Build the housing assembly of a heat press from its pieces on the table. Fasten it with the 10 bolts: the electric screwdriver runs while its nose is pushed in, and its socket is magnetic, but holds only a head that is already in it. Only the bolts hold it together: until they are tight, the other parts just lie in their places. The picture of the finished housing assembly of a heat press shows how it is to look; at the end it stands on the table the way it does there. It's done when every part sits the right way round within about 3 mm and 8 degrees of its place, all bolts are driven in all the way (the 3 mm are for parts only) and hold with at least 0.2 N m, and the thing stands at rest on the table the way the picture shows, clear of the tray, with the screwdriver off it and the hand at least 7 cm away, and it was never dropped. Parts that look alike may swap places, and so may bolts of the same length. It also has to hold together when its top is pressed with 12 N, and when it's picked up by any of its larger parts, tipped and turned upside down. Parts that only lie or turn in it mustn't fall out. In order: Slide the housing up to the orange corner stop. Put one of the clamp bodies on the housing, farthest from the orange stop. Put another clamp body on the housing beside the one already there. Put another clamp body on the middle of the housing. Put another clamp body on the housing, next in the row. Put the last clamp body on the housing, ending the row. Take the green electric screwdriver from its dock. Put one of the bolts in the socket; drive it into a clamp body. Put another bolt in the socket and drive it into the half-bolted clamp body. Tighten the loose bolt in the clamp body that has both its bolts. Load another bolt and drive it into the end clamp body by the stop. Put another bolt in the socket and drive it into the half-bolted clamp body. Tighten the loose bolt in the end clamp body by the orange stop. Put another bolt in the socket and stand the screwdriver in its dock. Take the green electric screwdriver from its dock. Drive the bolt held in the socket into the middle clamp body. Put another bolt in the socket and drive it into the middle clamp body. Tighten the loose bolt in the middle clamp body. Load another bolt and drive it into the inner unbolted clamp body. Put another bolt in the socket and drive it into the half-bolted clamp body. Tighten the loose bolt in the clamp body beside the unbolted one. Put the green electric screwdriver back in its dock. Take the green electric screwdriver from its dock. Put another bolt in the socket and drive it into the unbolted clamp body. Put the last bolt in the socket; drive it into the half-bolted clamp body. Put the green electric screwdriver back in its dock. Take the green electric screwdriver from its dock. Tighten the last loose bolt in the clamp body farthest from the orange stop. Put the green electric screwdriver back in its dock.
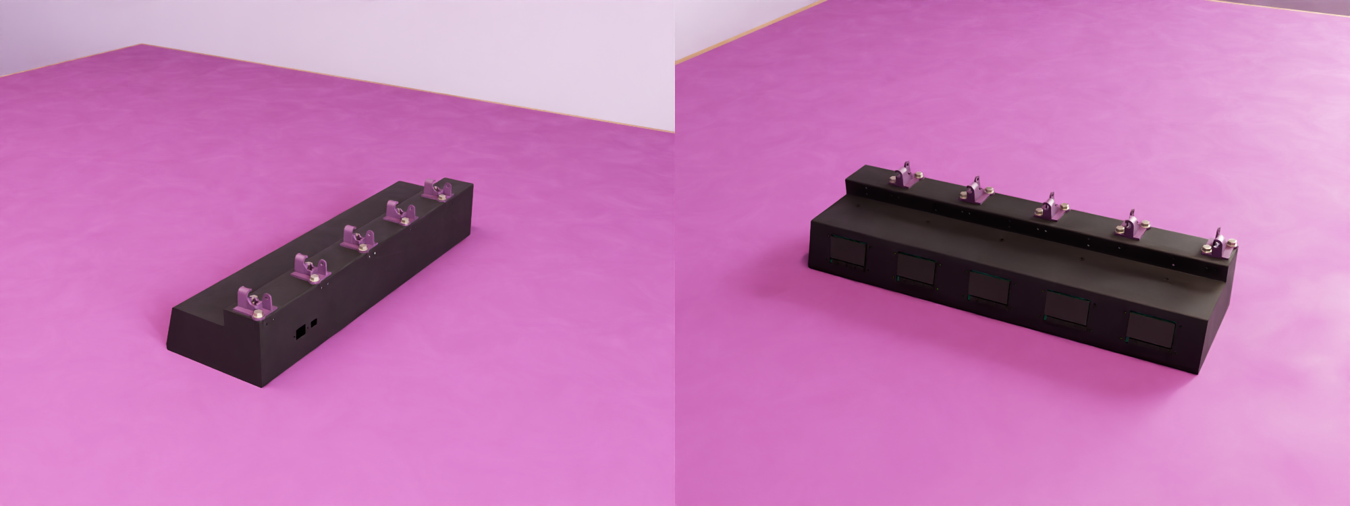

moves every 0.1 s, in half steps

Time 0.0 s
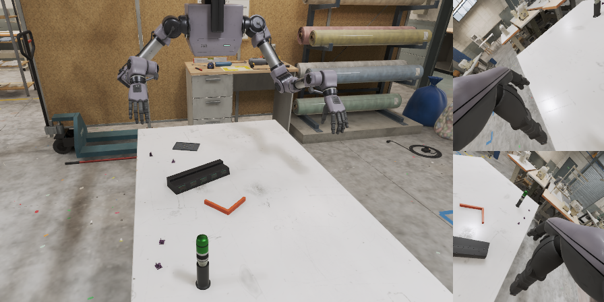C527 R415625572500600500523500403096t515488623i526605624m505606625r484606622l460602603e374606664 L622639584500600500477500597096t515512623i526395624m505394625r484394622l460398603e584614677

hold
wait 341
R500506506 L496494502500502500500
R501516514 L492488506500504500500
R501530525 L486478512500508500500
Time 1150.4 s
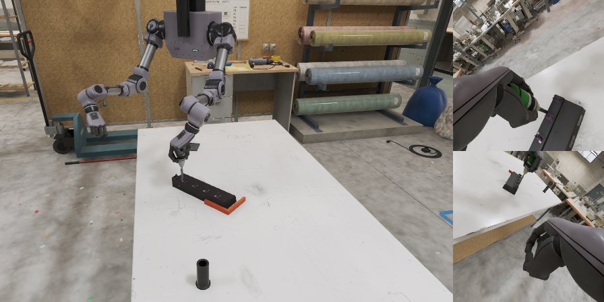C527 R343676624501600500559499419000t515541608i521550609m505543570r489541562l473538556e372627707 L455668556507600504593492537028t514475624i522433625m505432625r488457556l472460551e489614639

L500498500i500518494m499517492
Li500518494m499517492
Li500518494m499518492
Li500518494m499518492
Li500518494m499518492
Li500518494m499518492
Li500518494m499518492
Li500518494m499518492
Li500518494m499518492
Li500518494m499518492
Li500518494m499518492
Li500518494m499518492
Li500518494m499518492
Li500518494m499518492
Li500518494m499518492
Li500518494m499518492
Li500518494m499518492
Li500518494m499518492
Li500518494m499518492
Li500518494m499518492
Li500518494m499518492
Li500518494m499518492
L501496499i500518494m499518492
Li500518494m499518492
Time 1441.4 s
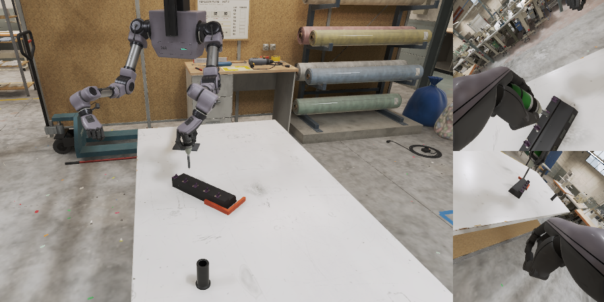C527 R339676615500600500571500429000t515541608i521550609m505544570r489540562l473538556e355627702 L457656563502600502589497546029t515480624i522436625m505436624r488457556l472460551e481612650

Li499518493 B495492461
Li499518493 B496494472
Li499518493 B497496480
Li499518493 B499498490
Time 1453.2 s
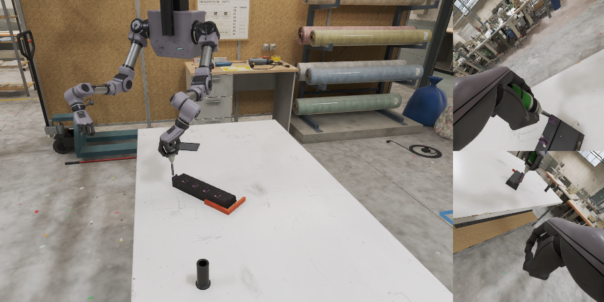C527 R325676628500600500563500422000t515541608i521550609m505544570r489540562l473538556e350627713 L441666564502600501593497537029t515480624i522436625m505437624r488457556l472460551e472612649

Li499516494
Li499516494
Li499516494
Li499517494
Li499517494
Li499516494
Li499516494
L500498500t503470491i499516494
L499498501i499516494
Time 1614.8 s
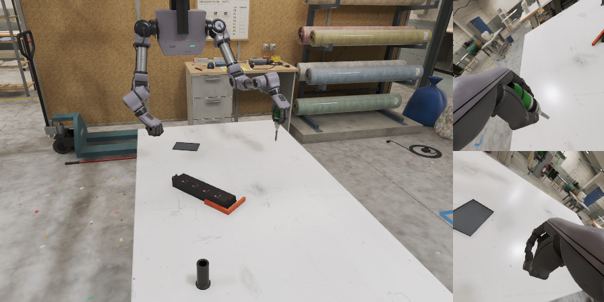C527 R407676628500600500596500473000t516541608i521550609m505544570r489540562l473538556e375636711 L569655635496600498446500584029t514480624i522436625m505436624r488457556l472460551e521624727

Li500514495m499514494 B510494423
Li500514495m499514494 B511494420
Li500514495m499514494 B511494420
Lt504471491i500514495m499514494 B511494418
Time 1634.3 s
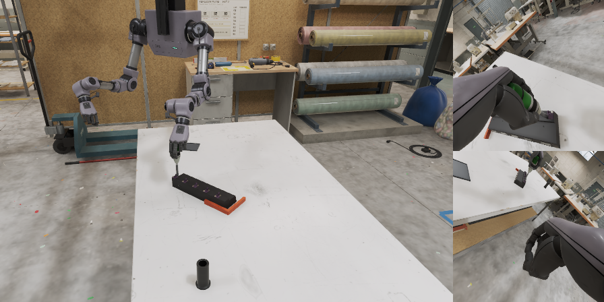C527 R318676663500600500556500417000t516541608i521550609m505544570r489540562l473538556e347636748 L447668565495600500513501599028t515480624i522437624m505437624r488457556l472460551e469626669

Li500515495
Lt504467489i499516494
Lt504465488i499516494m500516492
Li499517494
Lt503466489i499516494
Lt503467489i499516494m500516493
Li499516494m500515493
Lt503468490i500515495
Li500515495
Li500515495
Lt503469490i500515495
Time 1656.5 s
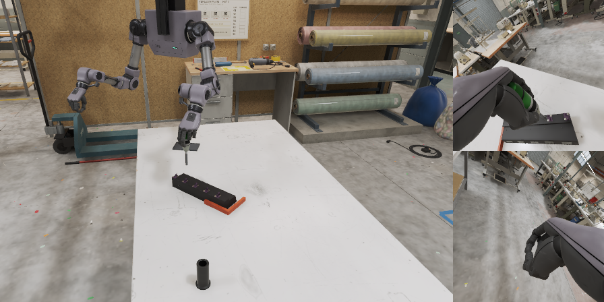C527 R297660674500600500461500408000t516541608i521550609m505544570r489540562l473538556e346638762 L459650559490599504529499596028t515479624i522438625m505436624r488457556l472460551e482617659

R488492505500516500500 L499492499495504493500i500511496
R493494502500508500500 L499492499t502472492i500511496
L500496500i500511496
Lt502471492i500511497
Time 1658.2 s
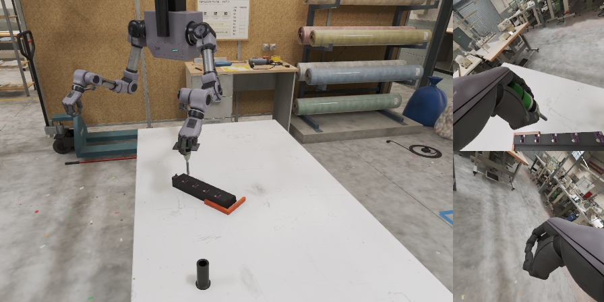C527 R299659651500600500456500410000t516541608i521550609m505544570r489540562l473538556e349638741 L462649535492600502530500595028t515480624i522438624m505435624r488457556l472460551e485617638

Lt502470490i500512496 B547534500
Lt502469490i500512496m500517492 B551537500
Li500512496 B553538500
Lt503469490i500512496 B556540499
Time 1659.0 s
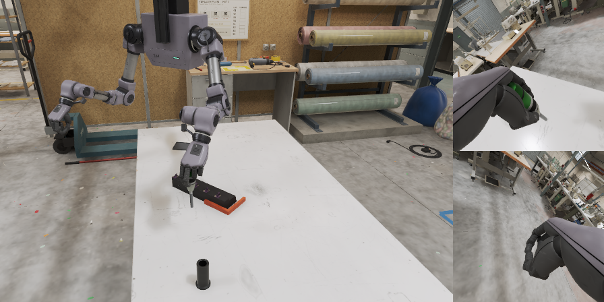C527 R309659593500600500456500410000t516541608i521550609m505544570r489540562l473538556e359638684 L472649477492600502530500595028t515479624i522438625m505435624r488457556l472460551e495617581

Lt502470491i500512496 B556540500
Li500512496 B554539500
Li500512496 B552537500
Lt502471491i500511496m499516492 B548534500
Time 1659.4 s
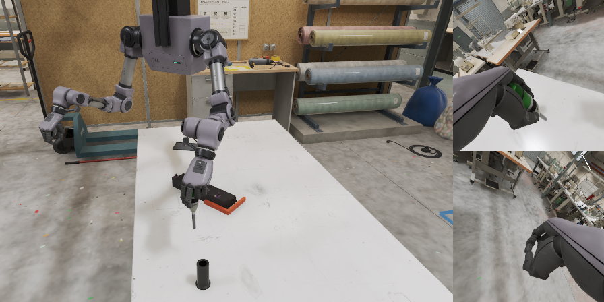C527 R314659565500600500456500410000t516541608i521550609m505544570r489540562l473538556e364638655 L477649448492600502530500595028t515479624i522438625m505435624r488457556l472460551e499617552

Li500511496 B544532500
Li500511496 B540529500
Li500511496 B534524500
Li500511496 B529521500
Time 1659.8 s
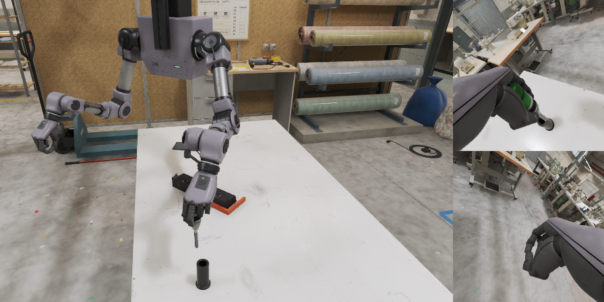C527 R317659545500600500456500410000t516541608i521550609m505544570r489540562l473538556e367638633 L480649428492600502530500595028t515479624i522438624m505435624r488457556l472460551e503617531

Li500512496 B523517499
Lt502470490i500512496 B517512500
Li500512496m500517492 B511508500
Li500512496 B505503500
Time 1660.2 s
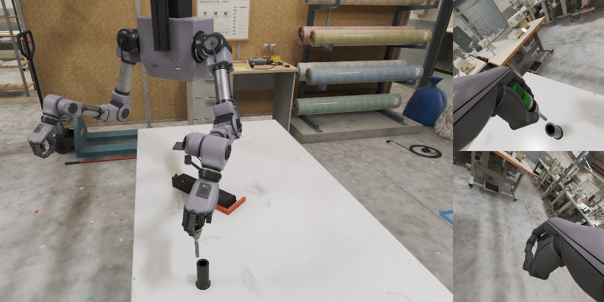C527 R319659537500600500456500410000t516541608i521550609m505544570r489540562l473538556e369638624 L481649420492600502530500595028t515479624i522438624m505435624r488457556l472460551e505617521

Li500512496
Li500512496
Lt502469490i500512496
Li500512496
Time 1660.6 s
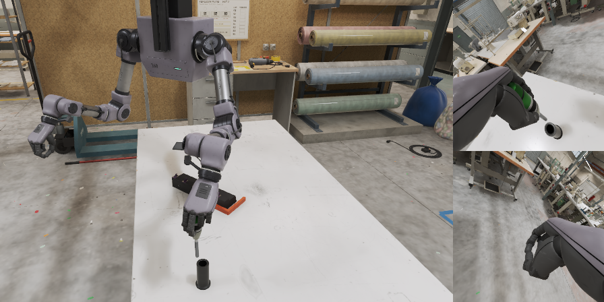C527 R319659537500600500456500410000t516541608i521550609m505544570r489540562l473538556e369638624 L481649421492600502530500595028t515479624i522438624m505435624r488457556l472460551e505617521

Li500512496
Li500512496
Li500512496
Li500512496
Li500512496
Li500512496
Li500512496
Li500512496
Li500512496
Li500512496
Li500512496
Li500512496
Li500512496
Li500512496
Li500512496
Li500512496
Li500512496
Li500512496
Li500512496
Li500512496
Li500512496
Li500512496
Li500512496
Li500512496
Li500512496
L501500501t503470490i500512496
L506510505i500512496
L513524509500500503500i500512496
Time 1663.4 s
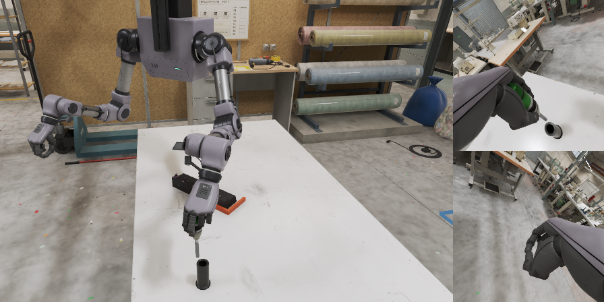C527 R318659537500600500456500410000t516541608i521550609m505544570r489540562l473538556e369638624 L482650421492600502530500595028t515479624i522438624m505435624r488457556l472460551e505618521

L518538513t503469490i500512496
L518548513500500503500i500512496
L512550511i500512496
L506548505499500501500i500512496
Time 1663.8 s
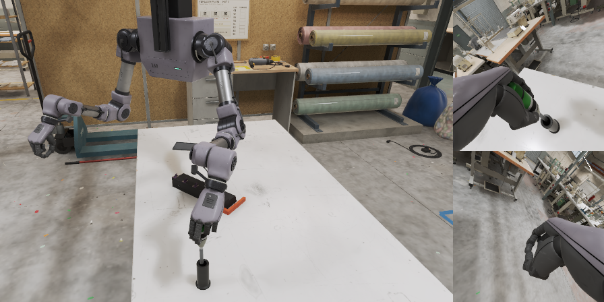C527 R319659537500600500456500410000t516541608i521550609m505544570r489540562l473538556e369638624 L485660424490599502530501595028t515479624i522438624m505435624r488457556l472460551e509621525

L503550503i500512496
L503552500i500512496
L503550497i500512496
L501540496i500512496
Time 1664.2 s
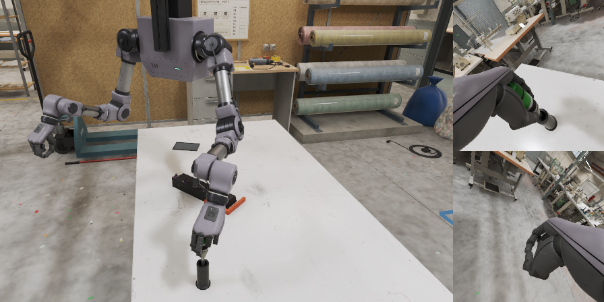C527 R318659537500600500456500410000t516541608i521550609m505544570r489540562l473538556e369638624 L485672424489599502530501595028t515479624i522438624m505435624r488457556l472460551e507622526

L500528497i500512496
L500516500t502469490i500512496
L500506500i500512496
Li500512496
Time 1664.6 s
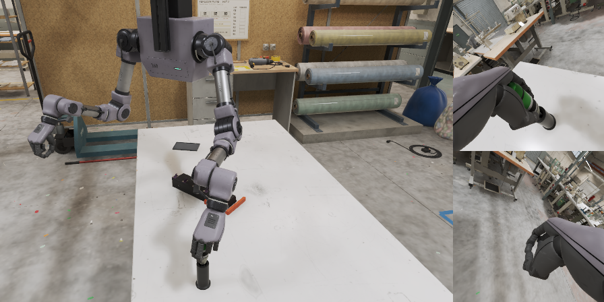C527 R319659537500600500456500410000t516541608i521550609m505544570r489540562l473538556e369638624 L485677424489599502530501595028t515479624i522438624m505435624r488457556l472460551e505622526

Li500512496
Li500512496
L500498500i500512496
Li500512496
Li500512496
Li500512496
Li500512496
Li500512496
Li500512496
Li500512496
Li500512496
Li500512496
Li500512496
Li500512496
Li500512496
Li500512496
L500500500i500512496
L501504501i500512496
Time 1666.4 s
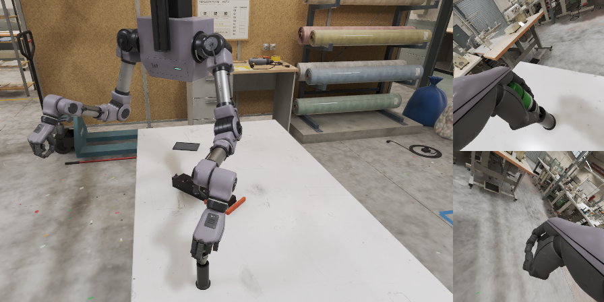C527 R319659537500600500456500410000t516541608i521550609m505544570r489540562l473538556e369638624 L485677424489599502530501595028t515479624i522438624m505435624r488457556l472460551e505622526

L500506503i500512496
L499504501i500512496
L500504500i500512496
L501502499i500512496
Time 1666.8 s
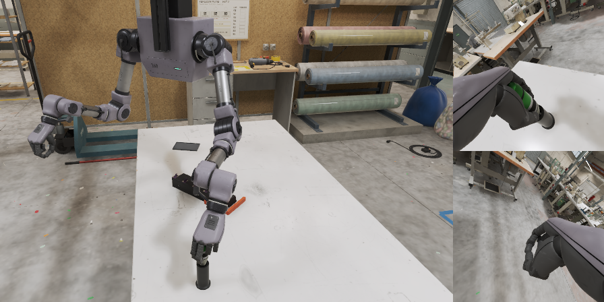C527 R318659537500600500456500410000t516541608i521550609m505544570r489540562l473538556e369638624 L485678424489599502530501595028t515479624i522438624m505435624r488457556l472460551e505622526

L501502499i500512496
L500502497i500512496
L499504499i500512496
L500504500i500512496
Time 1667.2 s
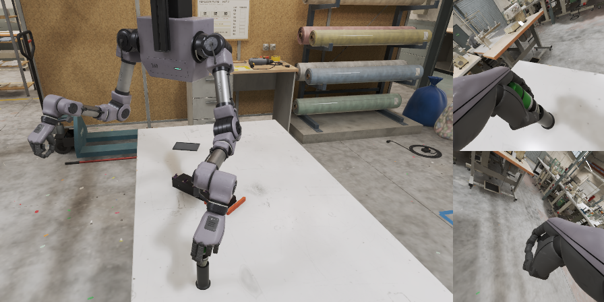C527 R318659537500600500456500410000t516541608i521550609m505544570r489540562l473538556e369638624 L485679424489599502530501595028t515479624i522438624m505435624r488457556l472460551e505622526

L503504500i500512496
L503504500i500512496
L501504499i500512496
L501506499i500512496
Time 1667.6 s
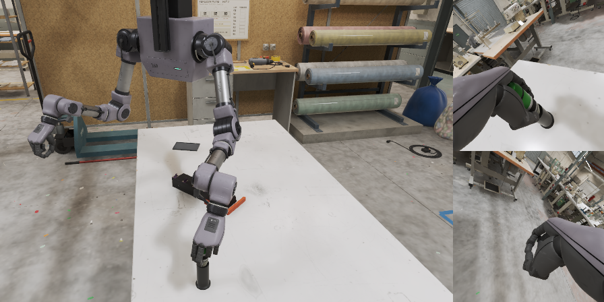C527 R318659537500600500456500410000t516541608i521550609m505544570r489540562l473538556e369638624 L485681424489599502530501595028t515479624i522438624m505436624r488457556l472460551e504622526

Li500512496
L501496499i500512496
Li500512496
L501498499t501469490i500512496
Li500512496
Li500512496
Li500512496
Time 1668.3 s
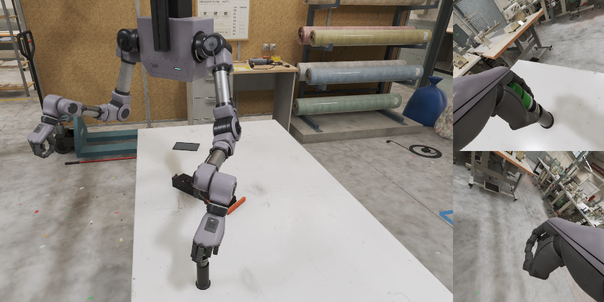C527 R318659537500600500456500410000t516541608i521550609m505544570r489540562l473538556e369638624 L485681424489599502530501595028t515479624i522438624m505436624r488457556l472460551e504622526

Li500512496
Li500512496
L501500499t501476494i500509497m500513494
Lt500492498i500503499m500505498
Lt500501500i500499500m500499500
hold
Li500499500m500499500
Lt499500500i500499500m500499500
Lt500502500i500497500m500497500
Lt500505500i501490500m500492500r500501503l500501502
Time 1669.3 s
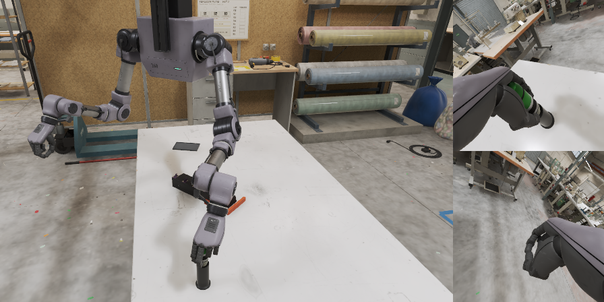C527 R319659537500600500456500410000t516541608i521550609m505544570r489540562l473538556e369638624 L486681424489599502530501595035t515483624i522434625m505432625r488457556l472460551e504622526

Lt500507500i501487501m500489501r500502506l500501504
Lt500507500i501486501m500488501r500502508l500501504
Lt500507500i501488500m500489500l500501505
Lt500504500r500501504l500501504
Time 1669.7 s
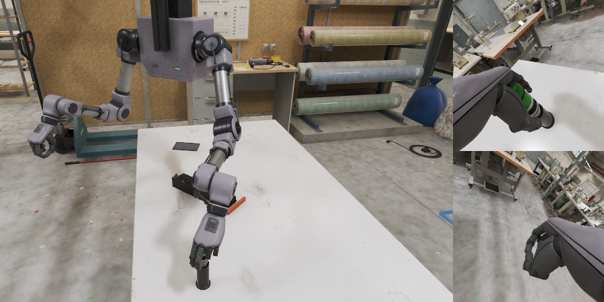C527 R319659537500600500456500410000t516541608i521550609m505544570r489540562l473538556e369638624 L486681424489599502530501595059t515491624i524417625m505417625r489460564l473462557e504622526

Lt500501500m500496500l500501504
Lr500500502
hold
L500496500
L499488501
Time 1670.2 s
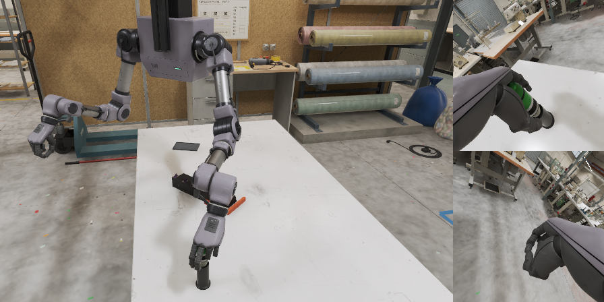C527 R319659537500600500456500410000t516541608i521550609m505544570r489540562l473538556e369638624 L485680424489599502530501595062t515492624i524415625m505415625r489460566l473463560e504622526

L499476501
L499464501
L499446499
L498430496
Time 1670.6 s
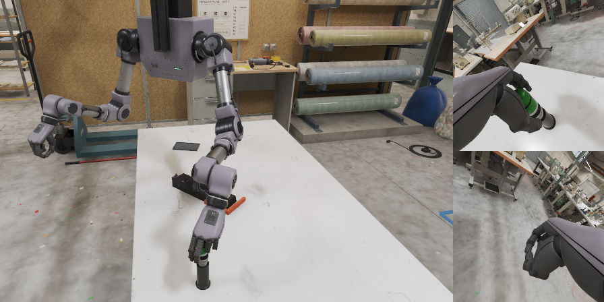C527 R319659537500600500456500410000t516541608i521550609m505544570r489540562l473538556e369638624 L485672425489599502530502595062t515492624i524415625m505415625r489460566l473463560e507622527

L498424496
L499422499
L499434501
L500444500
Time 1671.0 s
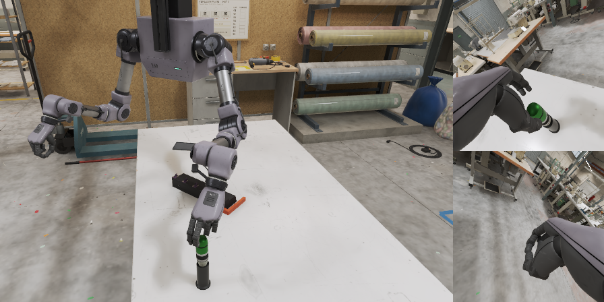C527 R319659537500600500456500410000t516541608i521550609m505544570r489540562l473538556e369638624 L485657424490599502530502595062t515492624i524415625m505415625r489460566l473463560e510621526

L500458500
L499472499
L500486500
hold
